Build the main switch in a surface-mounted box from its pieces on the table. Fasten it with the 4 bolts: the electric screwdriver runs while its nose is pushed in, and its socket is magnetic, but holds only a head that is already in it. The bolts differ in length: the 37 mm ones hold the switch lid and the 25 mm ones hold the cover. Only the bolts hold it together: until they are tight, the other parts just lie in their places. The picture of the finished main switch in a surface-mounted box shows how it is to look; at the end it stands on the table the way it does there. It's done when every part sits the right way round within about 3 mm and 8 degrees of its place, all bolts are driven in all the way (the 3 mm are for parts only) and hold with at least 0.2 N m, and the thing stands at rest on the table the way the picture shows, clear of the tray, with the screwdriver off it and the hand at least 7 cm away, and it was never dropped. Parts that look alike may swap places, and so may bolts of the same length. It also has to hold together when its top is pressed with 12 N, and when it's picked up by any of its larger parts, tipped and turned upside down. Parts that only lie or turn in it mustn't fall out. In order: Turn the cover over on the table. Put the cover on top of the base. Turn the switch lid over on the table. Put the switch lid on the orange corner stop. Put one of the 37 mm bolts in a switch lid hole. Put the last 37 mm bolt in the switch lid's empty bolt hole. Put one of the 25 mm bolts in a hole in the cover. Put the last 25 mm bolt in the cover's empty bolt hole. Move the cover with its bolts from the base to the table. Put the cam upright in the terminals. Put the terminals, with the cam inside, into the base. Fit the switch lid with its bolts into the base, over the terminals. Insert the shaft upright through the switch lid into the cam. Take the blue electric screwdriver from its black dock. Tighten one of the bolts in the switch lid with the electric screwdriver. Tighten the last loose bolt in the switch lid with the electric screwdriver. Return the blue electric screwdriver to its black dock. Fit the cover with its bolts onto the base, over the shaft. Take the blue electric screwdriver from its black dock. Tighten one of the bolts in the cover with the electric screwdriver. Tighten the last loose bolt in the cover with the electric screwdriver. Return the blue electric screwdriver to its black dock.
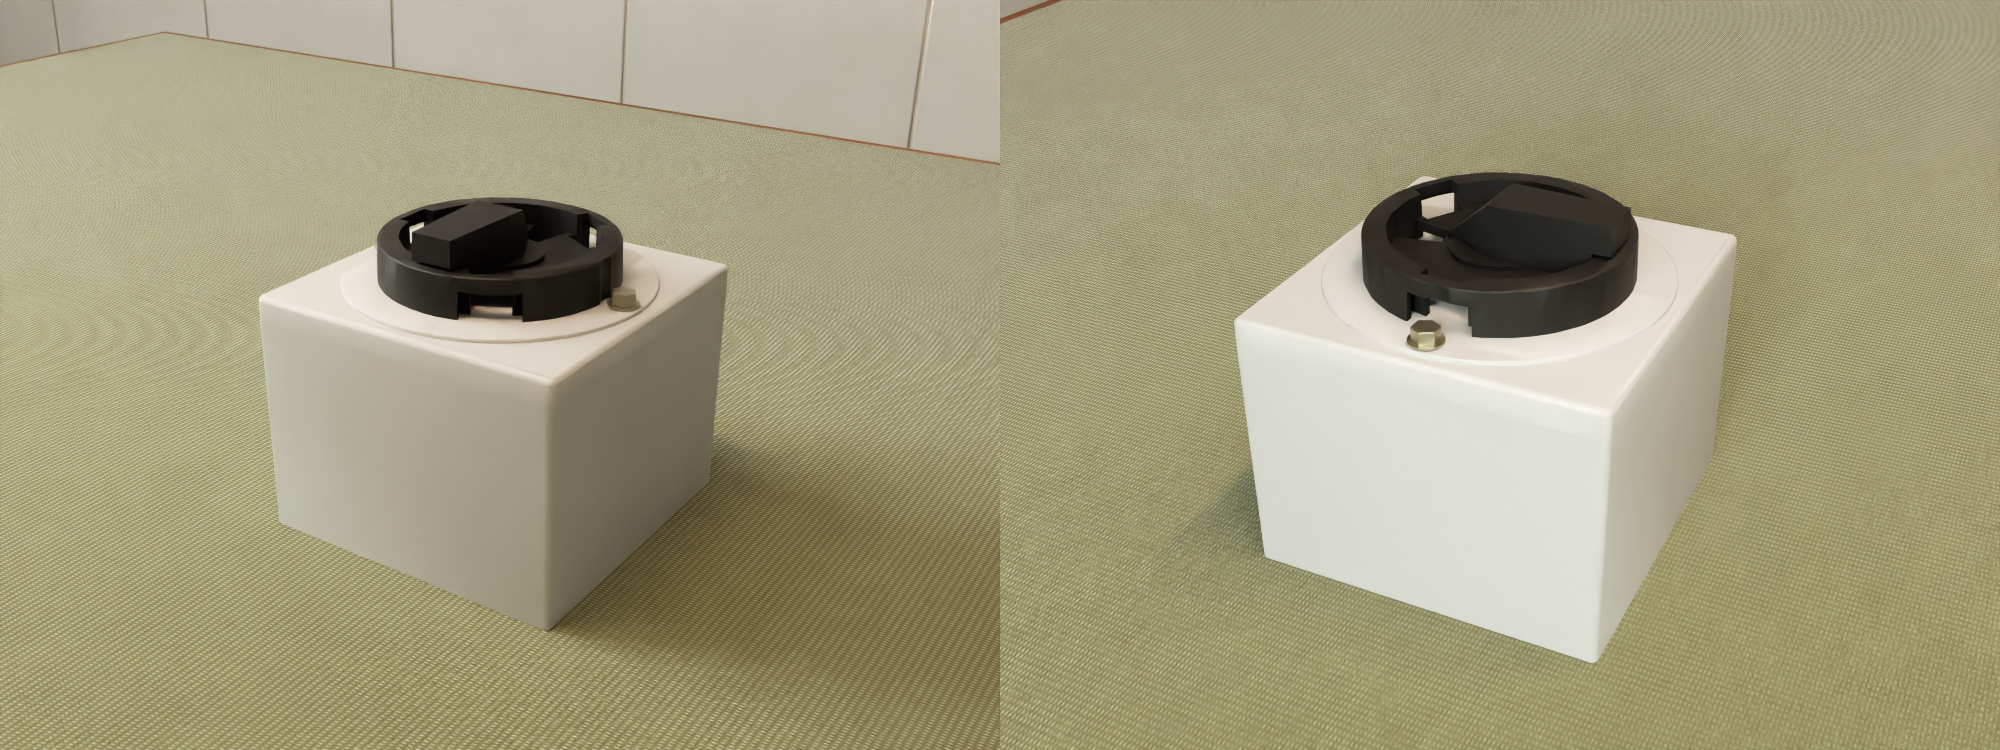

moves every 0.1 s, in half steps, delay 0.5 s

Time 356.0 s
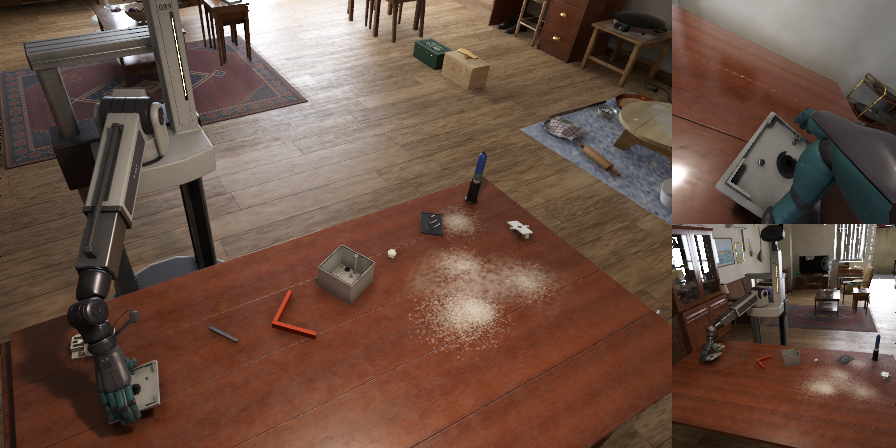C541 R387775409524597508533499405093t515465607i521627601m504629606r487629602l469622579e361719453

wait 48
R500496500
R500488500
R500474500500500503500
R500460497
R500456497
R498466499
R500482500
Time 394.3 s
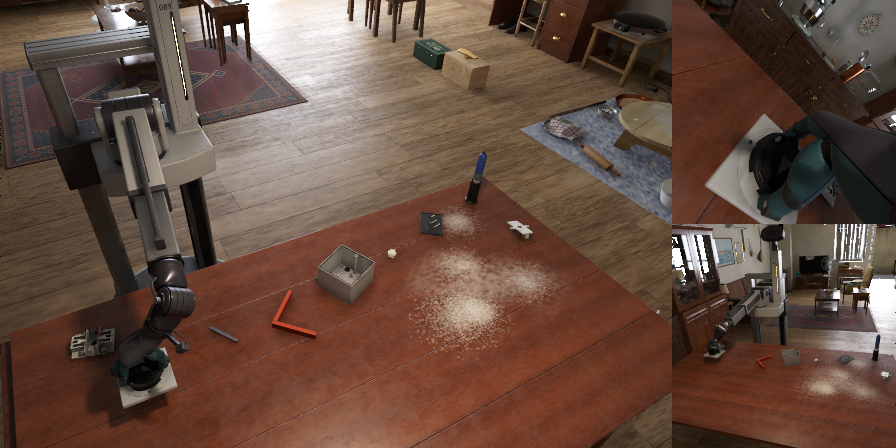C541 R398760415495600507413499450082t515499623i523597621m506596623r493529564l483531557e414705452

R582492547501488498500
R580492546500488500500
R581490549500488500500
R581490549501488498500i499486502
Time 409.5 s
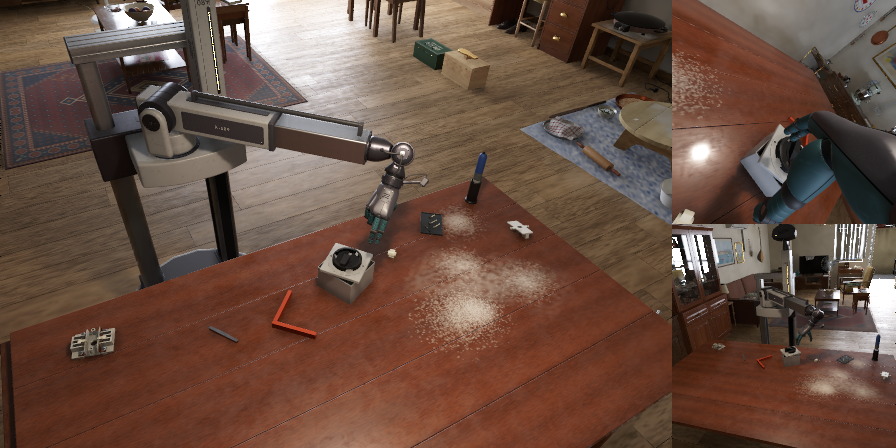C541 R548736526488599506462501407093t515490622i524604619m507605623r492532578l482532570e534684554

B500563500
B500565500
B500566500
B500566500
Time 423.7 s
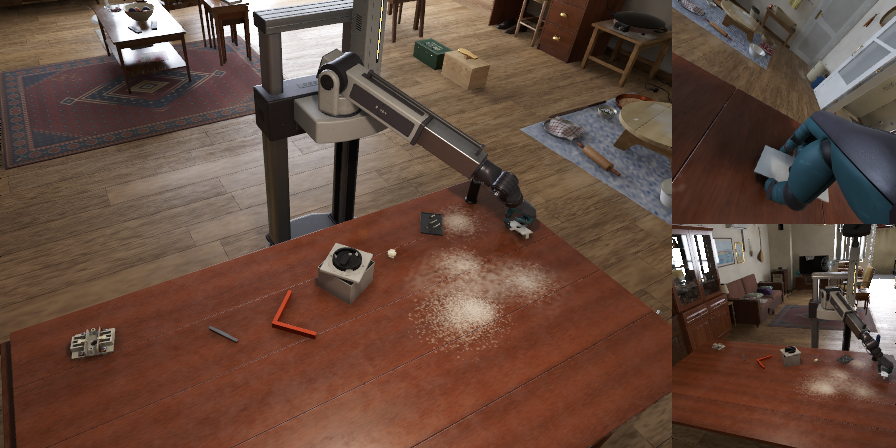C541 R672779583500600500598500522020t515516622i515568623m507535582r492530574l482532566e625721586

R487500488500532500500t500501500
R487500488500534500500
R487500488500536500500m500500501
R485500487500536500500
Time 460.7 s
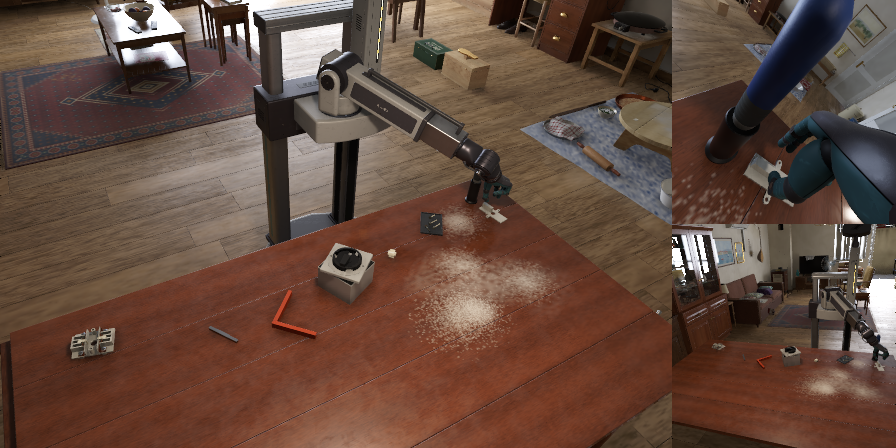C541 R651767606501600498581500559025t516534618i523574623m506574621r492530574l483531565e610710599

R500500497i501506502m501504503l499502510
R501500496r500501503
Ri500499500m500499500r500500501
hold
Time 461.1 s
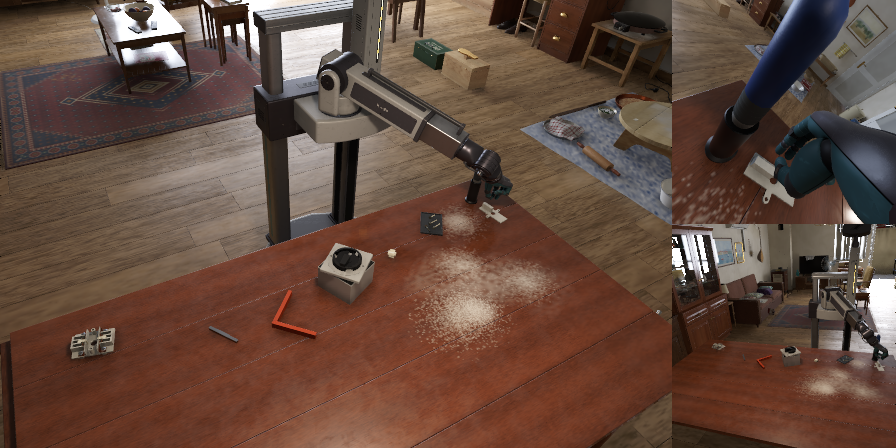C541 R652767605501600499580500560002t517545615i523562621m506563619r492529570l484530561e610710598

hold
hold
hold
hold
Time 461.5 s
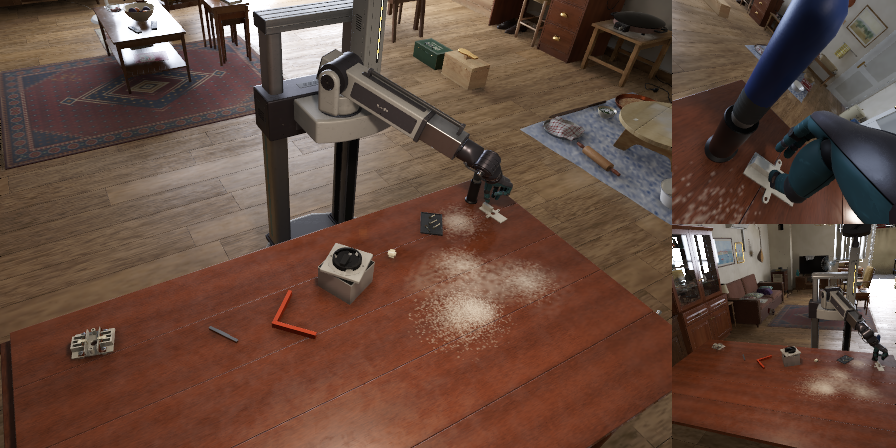C541 R652767605501600499580500560026t515527622i524568623m506568623r492531579l482532570e611710598

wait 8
R498510499502500501500
R498522499
R498532499
R498536499
R498530499
R500522497
R498516499
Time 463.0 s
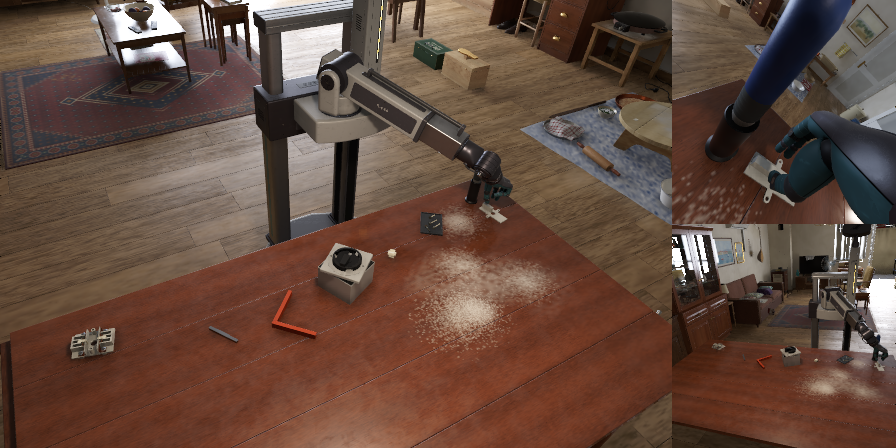C541 R652769605500600500580500560026t515527622i524568623m506568623r492531579l482532570e611712598

R498512499
hold
R500502497
hold
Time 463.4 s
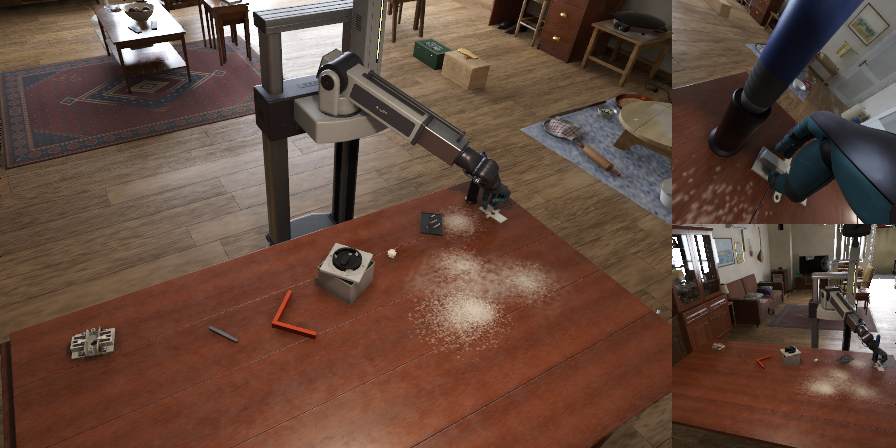C541 R652776605500600500580500560026t515527622i524568623m506568623r492531579l482532570e611717598

hold
hold
Rt500502500i500497500m500499500
Rt500506500i500493500m500495500
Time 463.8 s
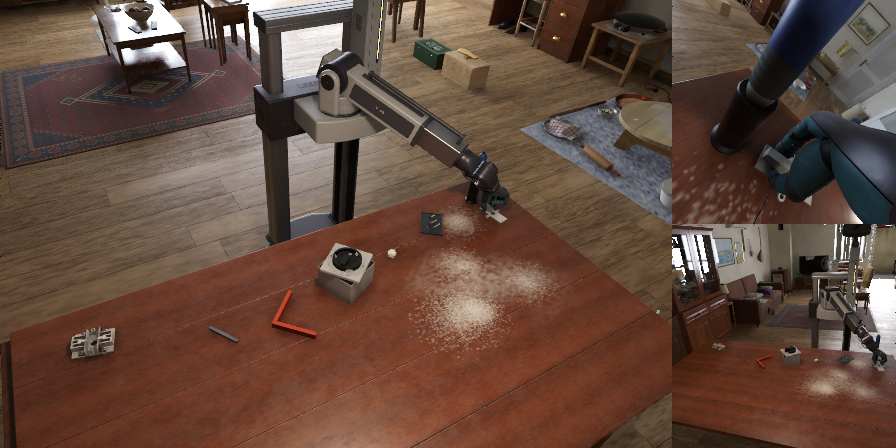C541 R651778605500600500580500560026t515527622i524568623m506568623r492531579l482532570e611719598

hold
Rt500505500m500495500
Rt500504499i500498500m500498500r500500499
Rt500505498i500497499m500498499r500499496l501500497
Rm500498499l501499497
Rt500498500i500501500m499500500r499500500l500500501
Rt500502500i500499500m500499500r499500500l500500501
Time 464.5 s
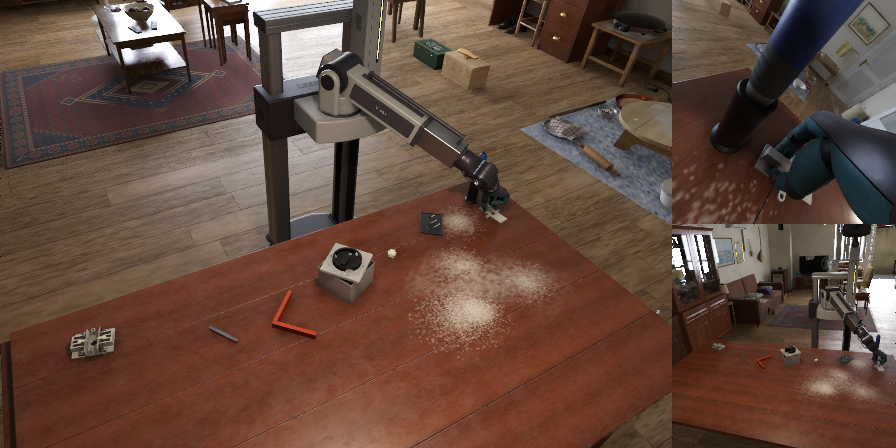C541 R651777605500600500580500560015t515532622i524561623m506563623r492531579l482532570e611719598

Rr500500498l500500499
Rt500503499r500499496l501500497
Rt500503499m500498500r500499496l501500497
Rr500499496l501500498
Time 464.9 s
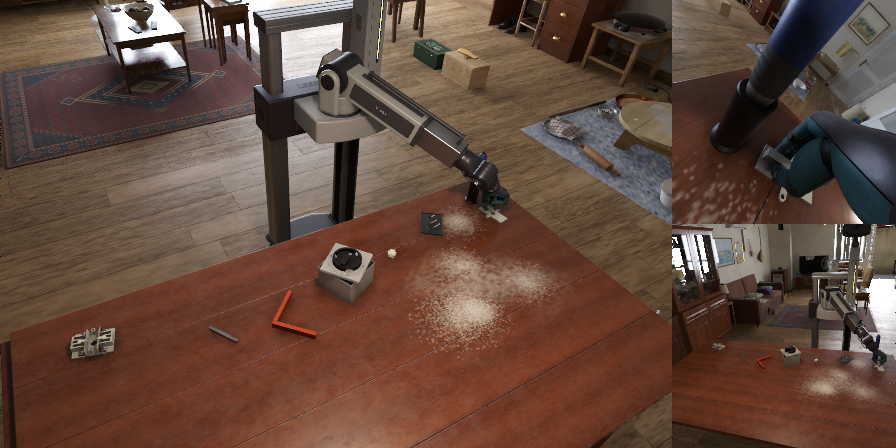C541 R651777605500600500580500560010t515535621i524560622m506562622r492531576l483532568e611719598

Rt500501500m500499500
Rr500500499l501500501
Rt501505499i499497500m500497499
Rt501510497i499495499m500495498r500500497l501500499
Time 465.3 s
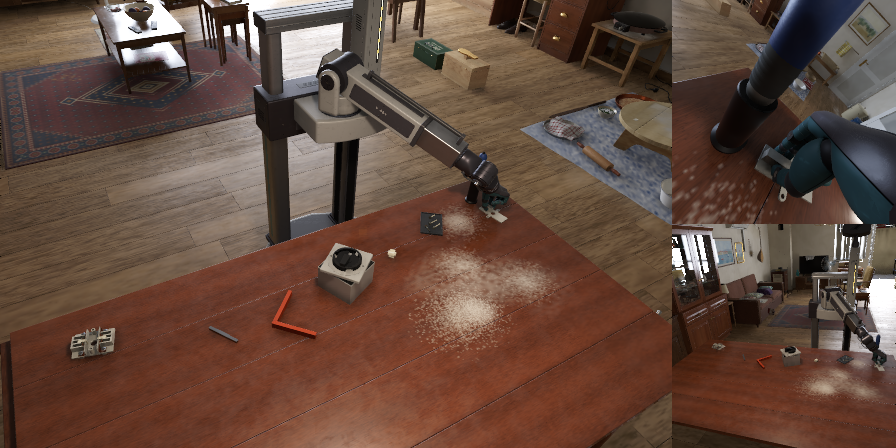C541 R651777605500600500580500560010t515535621i524560622m506561623r491530575l482532567e611719598

Rt502513495i499494498m499493497r500499496l501500496
hold
Rt501513495i499493498r500499496l501500496
Rt501512496r500499496l501500496
Rr500499496
Rr500500496l501500497
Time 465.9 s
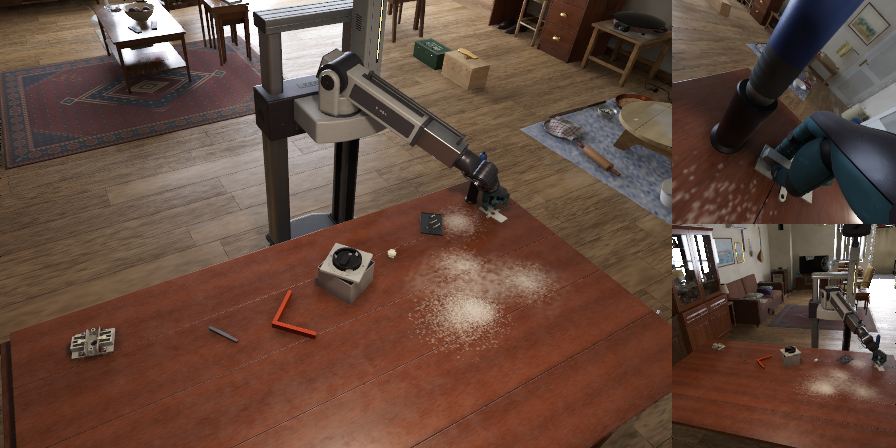C541 R652777605500600500580500560009t515536622i524559622m507560623r492530572l483531565e611719598

hold
Rr500500497
Rr500501497
hold
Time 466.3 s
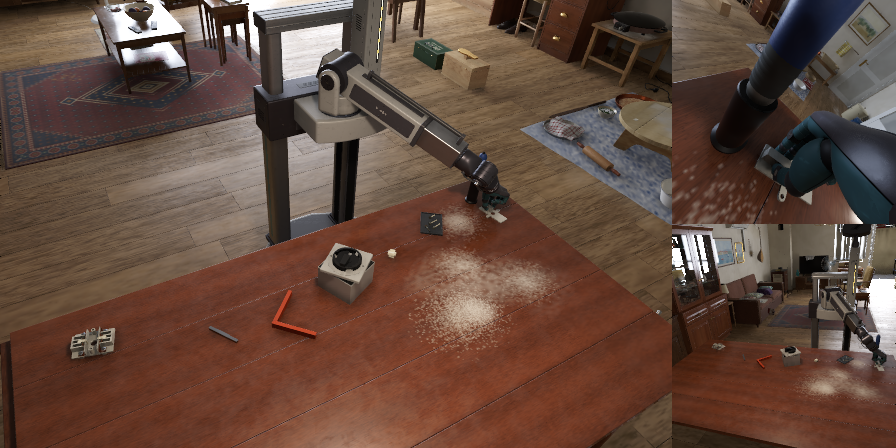C541 R651777605500600500580500560008t515537621i524559622m506560622r492528568l483531559e611719598

R500494500
R501486498
R500472497
R498454496
R498446499
R498454499
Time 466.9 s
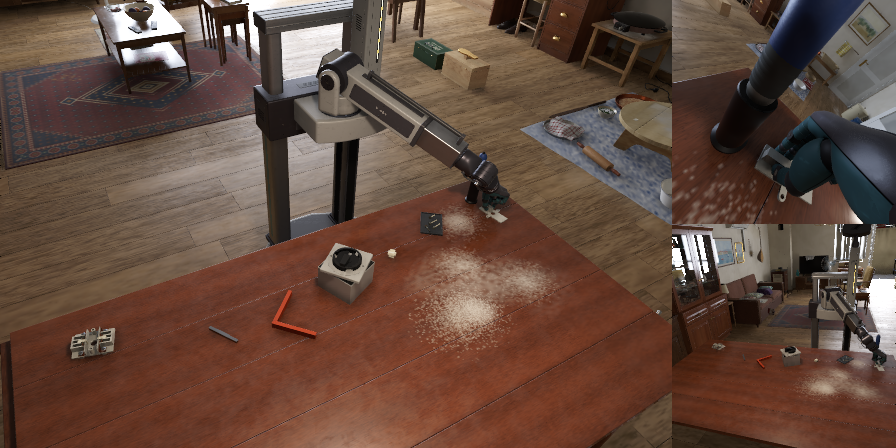C541 R652777605500600500580500560008t515537621i524559622m506560622r492529564l483531556e611719598

R498470499
hold
hold
hold
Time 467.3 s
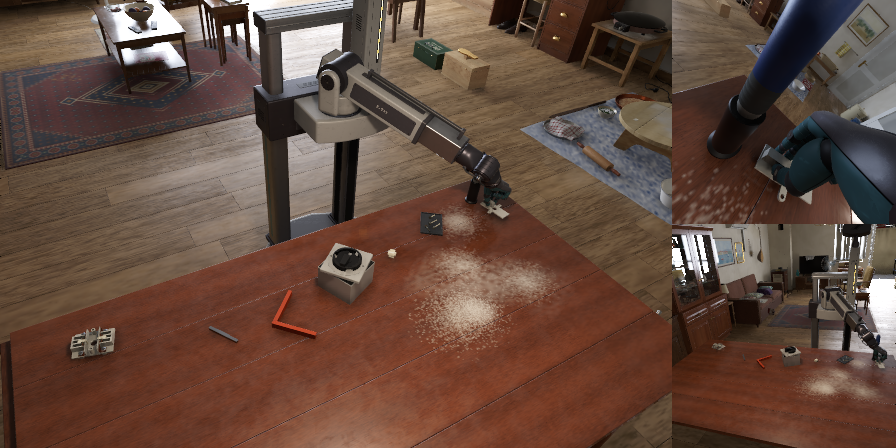C541 R652767605500600500580500560008t515537622i524559622m506560622r492529564l483531556e611712598

hold
hold
Rt501512495
hold
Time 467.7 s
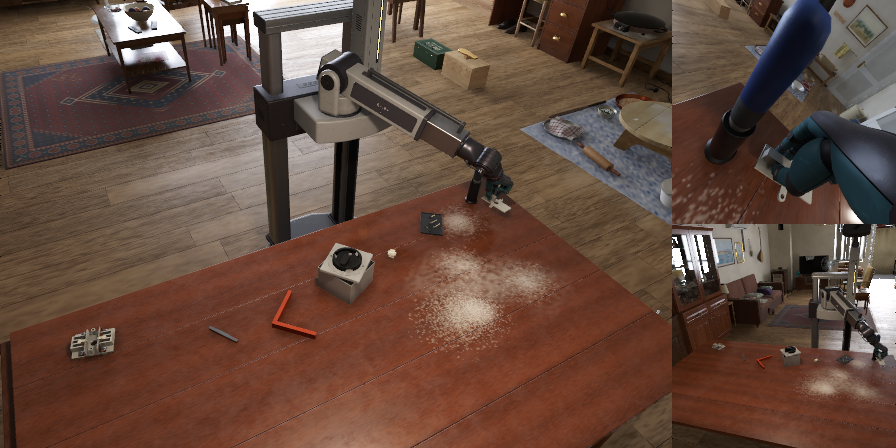C541 R652765605500600500580500560008t515537622i524559622m506560622r492529564l483531556e611708598

hold
hold
hold
hold
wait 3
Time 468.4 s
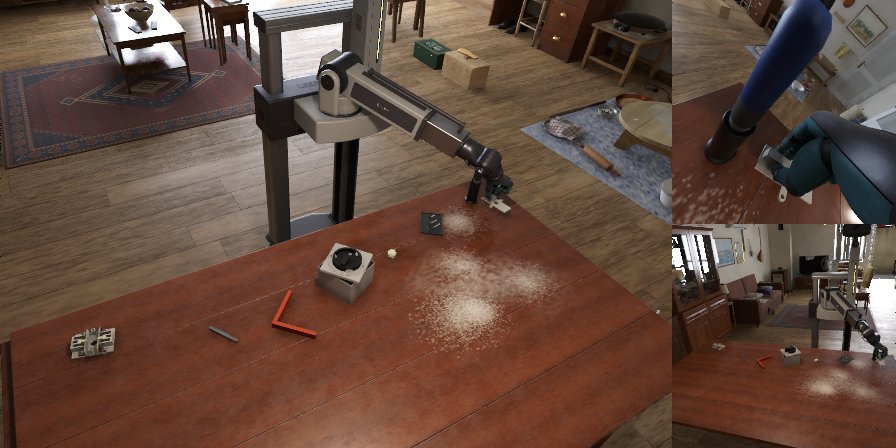C541 R651765605500600500580500560008t515537621i524559622m506560622r492529564l483531556e611708598

hold
Rm500493497
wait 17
B500498500
B500493500
R500498497 B500484500
B500474500
B500464500
B500456500
B500449500
B500443500
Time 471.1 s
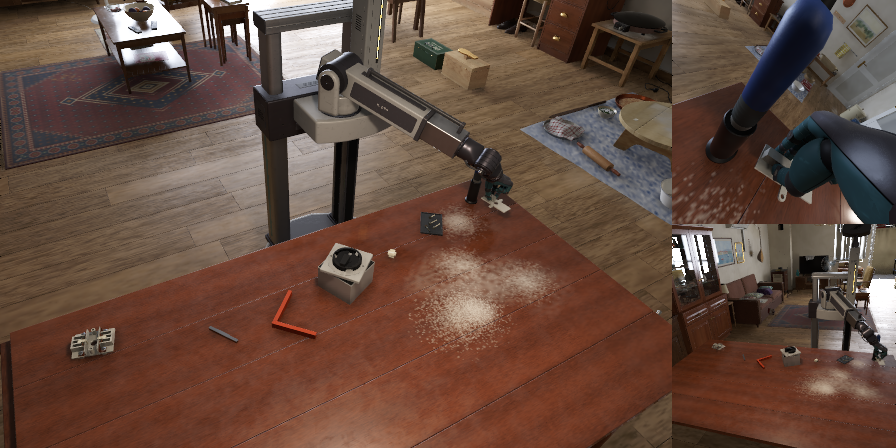C541 R650765605500600500580500560008t515537621i524559622m506560622r492529564l483531556e608708597

B500437500
B500434500
B500430500
B500428500
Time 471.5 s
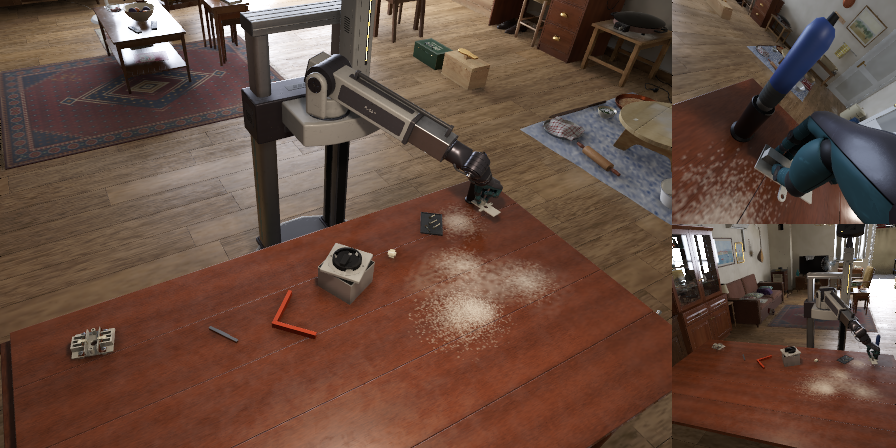C541 R636765597500600500580500560008t515537621i524559622m506560622r492529564l483531556e592708588

B500427500
B500429500
B500431500
B500436500
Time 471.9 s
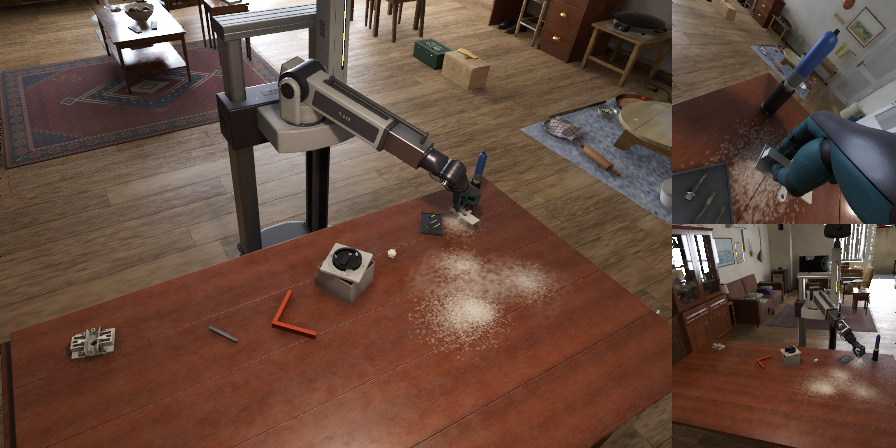C541 R613765584500600500580500560008t515537621i524559622m506560622r492529564l483531556e568708575

B500440500
B500446500
B500452500
B500461500
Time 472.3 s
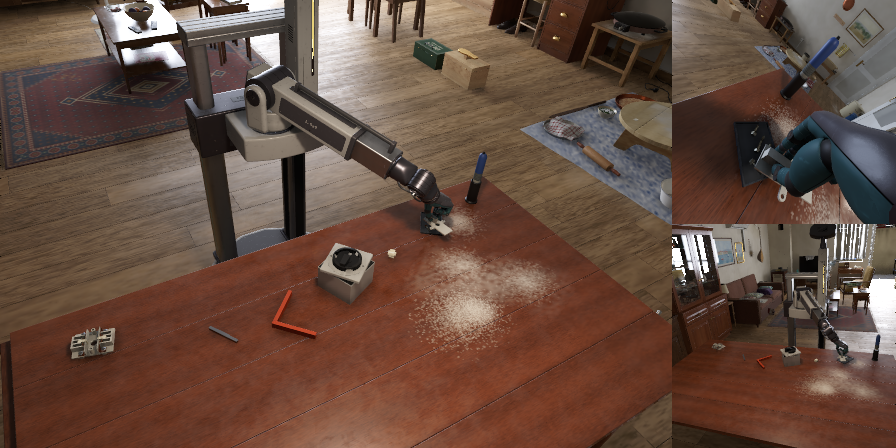C541 R586765569500600500580500560008t515537621i524559622m506560622r492529564l483531556e542708560

B500470500
B500479500
B500489500
hold
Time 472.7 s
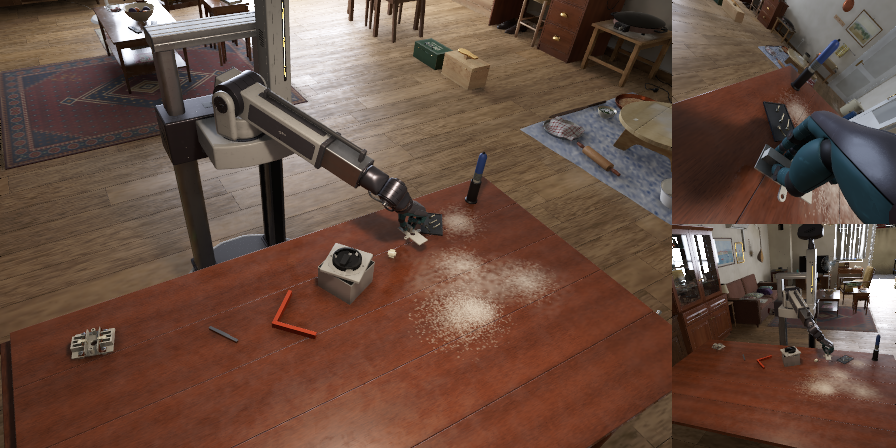C541 R565765557500600500580500560008t515537621i524559622m506560622r492529564l483531556e522708549

hold
hold
hold
hold
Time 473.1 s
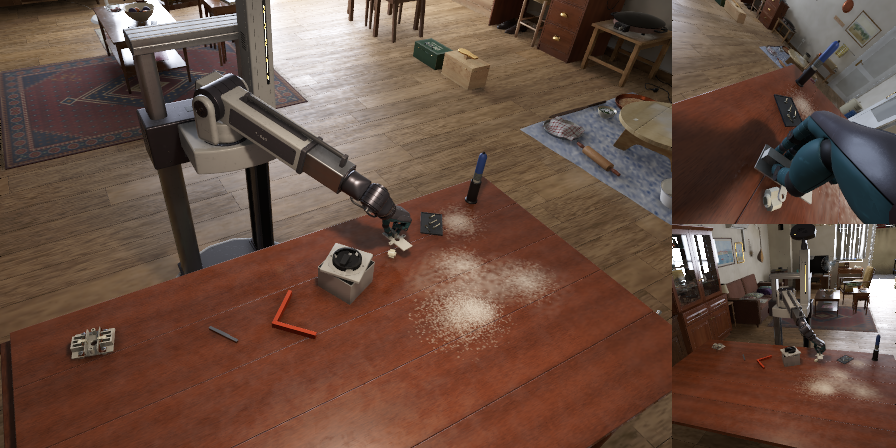C541 R554765551500600500580500560008t515537621i524559622m506560622r492529564l483531556e514708544

hold
hold
hold
hold
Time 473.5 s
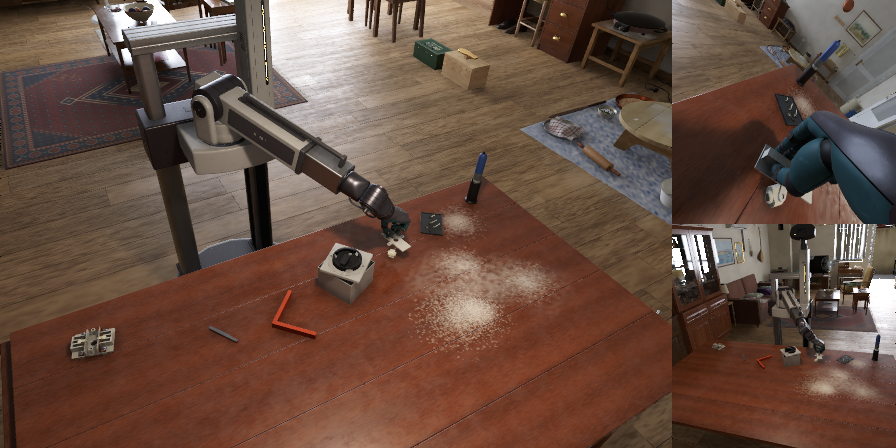C541 R555765551500600500580500560008t515537621i524559622m506560622r492529564l483531556e514708544

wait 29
R497496493500502500500
R496488485500506503500
R495474469501514506500
R493458448503524507500
R490448431501532508500
R488444425500536510500
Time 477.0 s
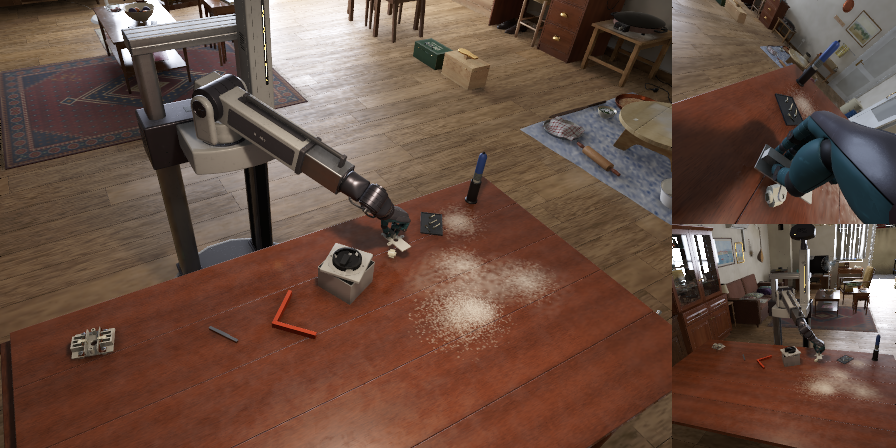C541 R555765551500600500580500559008t515537621i524559622m506560622r492529564l483531556e514708544

R486446428501538513500
R484454434503538512500
R480464439503536512500
R479468440503536512500
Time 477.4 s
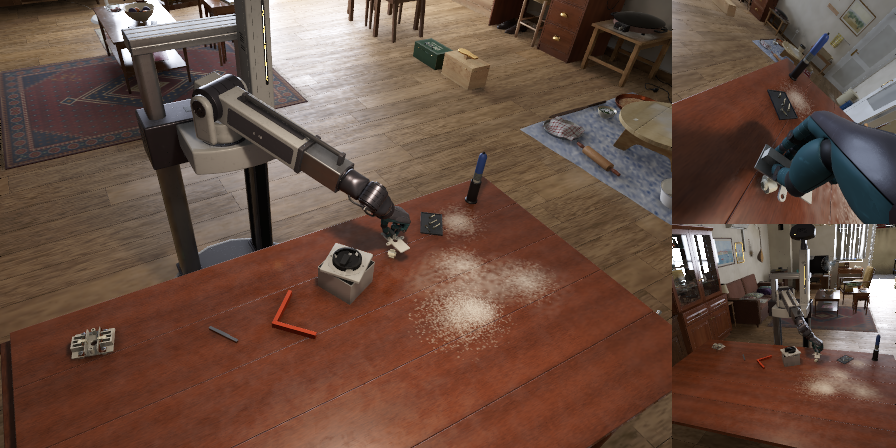C541 R553757542495600501589504546008t515537621i524559622m506560622r492529564l483531556e512701538

R479472443503536512500
R477476446503538512500
R478478452503534512500
R481482462503528510500
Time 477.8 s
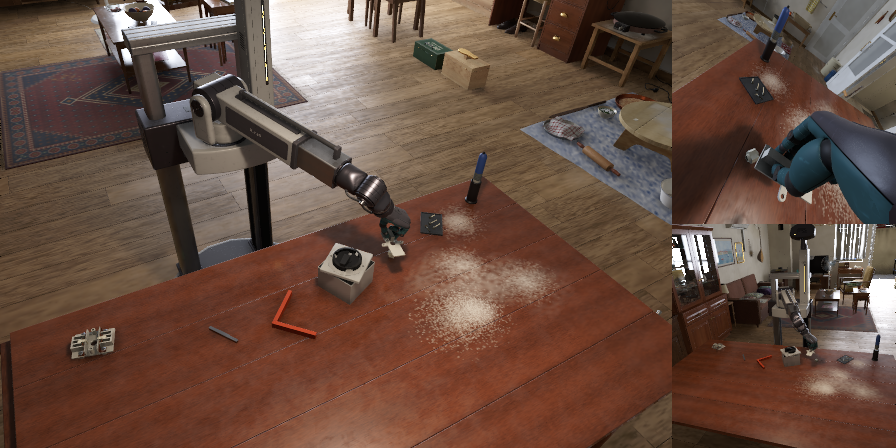C541 R550748529488599505597510524008t515537621i524559622m506560622r492529564l483531556e510692530

R485486469503524507500
R484488471501522506500
R482488467503526507500
R477488461503532510500
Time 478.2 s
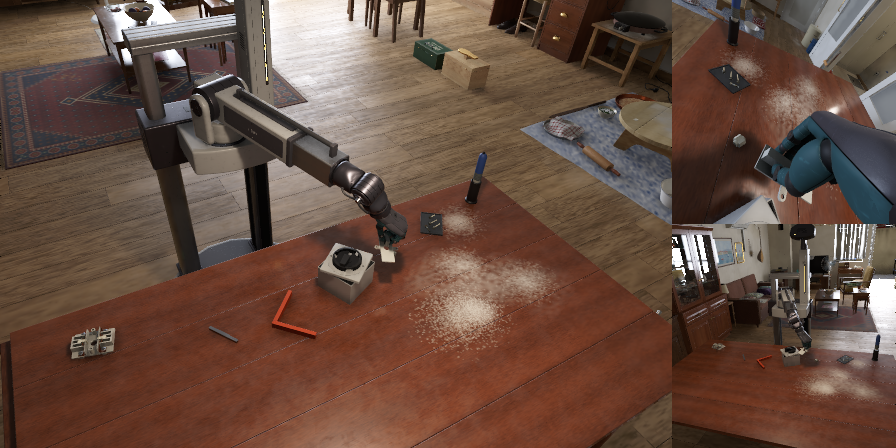C541 R546742518482598512598519498008t515537621i524559622m506560622r492529564l483531556e508686524

R474486457503536510500i499494498
R473486456503536510500
R471488454503538510500
R472490457503538510500t500512495
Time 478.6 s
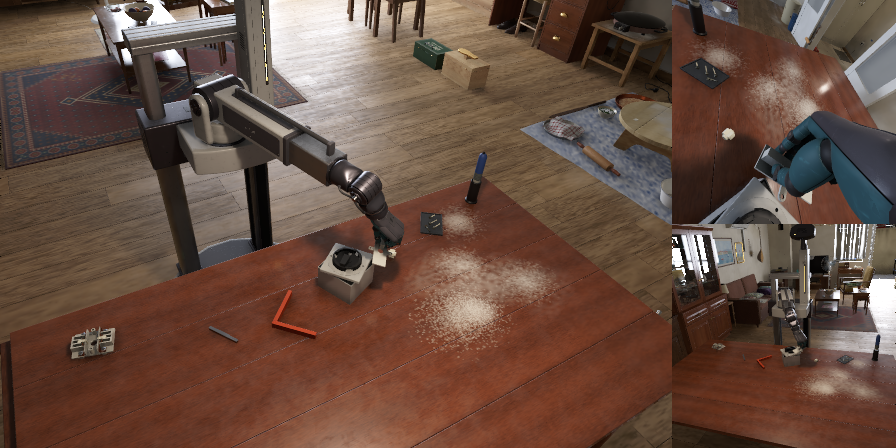C541 R542739511479596519594524478008t515537621i524559622m506560622r492529564l483531556e506684521

R472490460501538508500
R469492461501538508500
R468494462501538508500
R470494463500538507500t501512496
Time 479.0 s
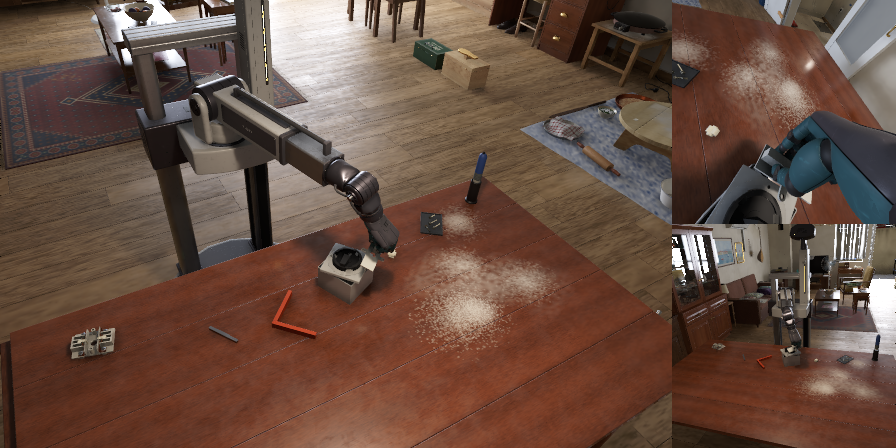C541 R536736502479594527583532455008t515537621i524559622m506560622r492529564l483531556e504680516

R469496465500538507500
R466498465500538507500
R466498465500538507500
R467500467499538509500
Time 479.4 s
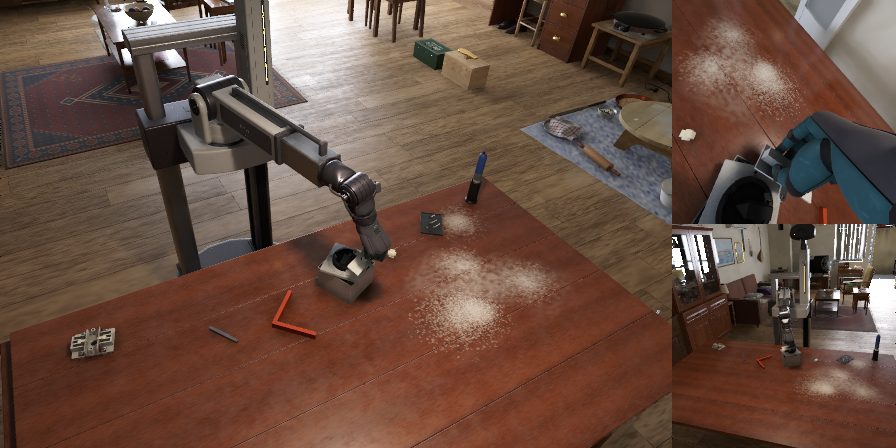C541 R531735496482593533568536436008t515537621i524559622m506560622r492529564l483531556e501678511

R466502468499538509500
R466504468497538508500
R465504470495538506500
R464506471495538506500t502513495
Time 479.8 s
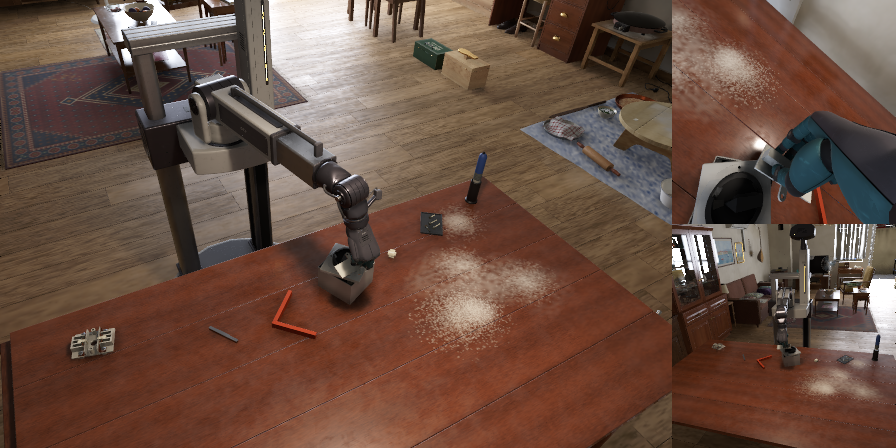C541 R525734489487592538546539420008t515537621i524559622m506560622r492529564l483531556e498677508

R466508473496538505500
R466508473495538506500
R463508473495538506500
R460510476495538506500
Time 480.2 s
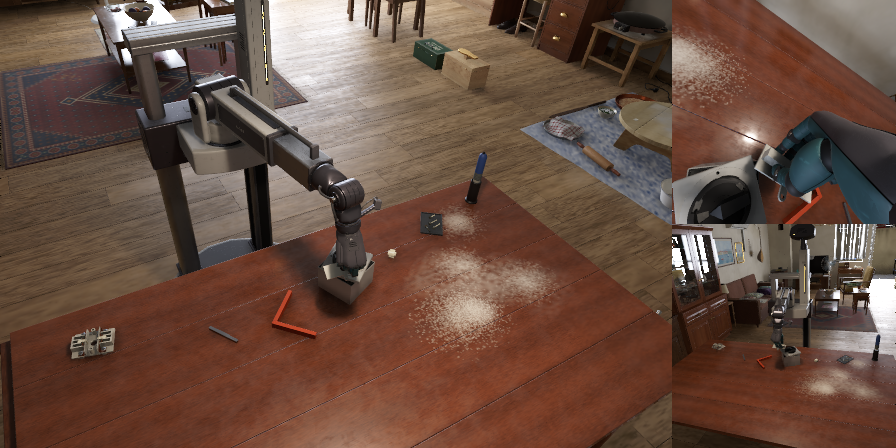C541 R518734482494592539520540410008t515537621i524559622m506560622r492529564l483531556e496678505

R462512477493538507500m500492497
R464514479493538507500
R464516479493538507500
R461518479493538507500
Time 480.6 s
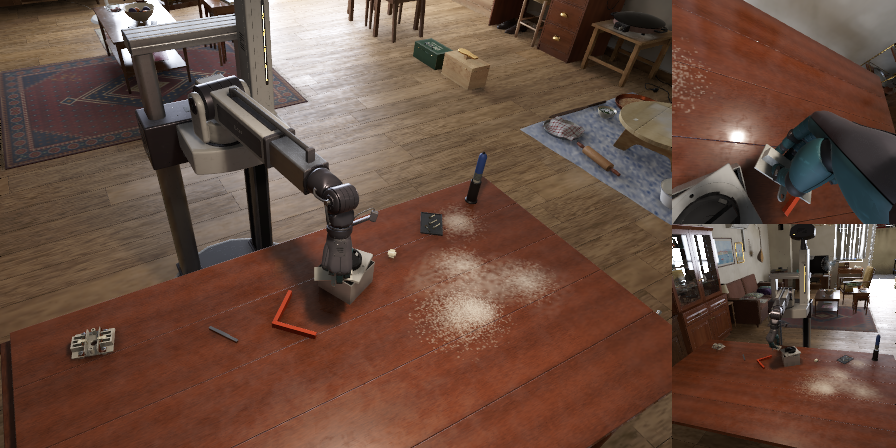C541 R510736476502593537489537408008t515537621i524559622m506560622r492529564l483531556e493679503

R460518481490536507500m499493497
R460520483490536507500
R463520486490532507500
R472516487493524507500
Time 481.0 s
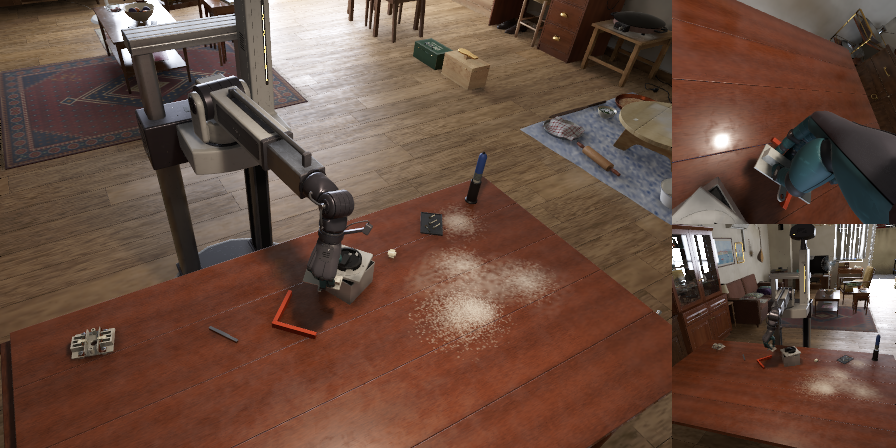C541 R502739471508595531461531413008t515537621i524559622m507560623r492529564l483531556e491682501

R477514491494520505500
R473518493494522505500
R467524494491526506500
R463530493490528507500
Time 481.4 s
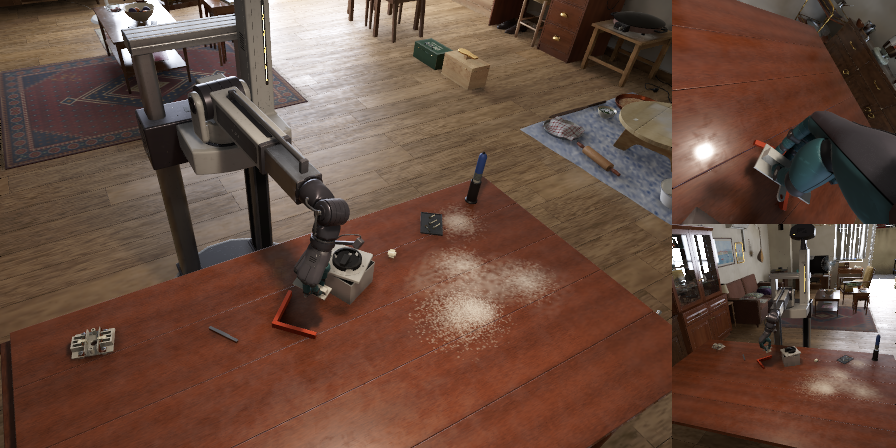C541 R495743468510597523441524423008t515537621i524559622m506560623r492529564l483531556e489687500

R462534497490528510500
R462538502490528510500
R460542503490526510500
R460544503493524510500
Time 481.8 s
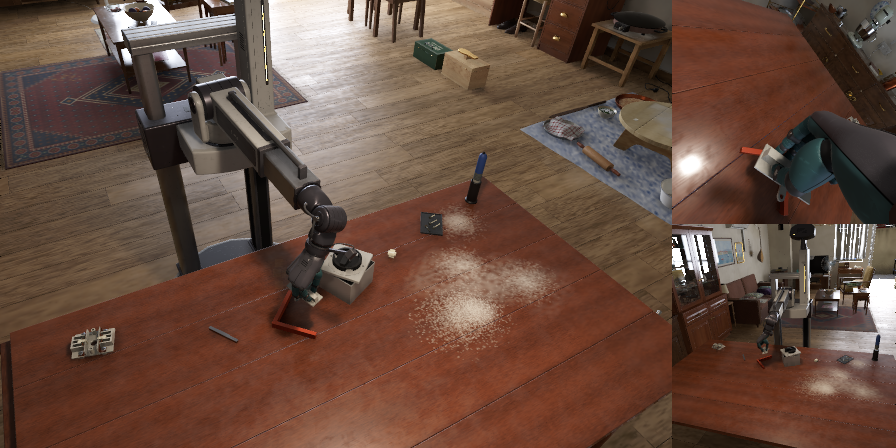C541 R489747466510598516428518433008t515537621i524559622m506560623r492529564l483531556e487691499

R465540504493522510500
R472530502494518508500
R480520500496512505500
R491510499498506503500
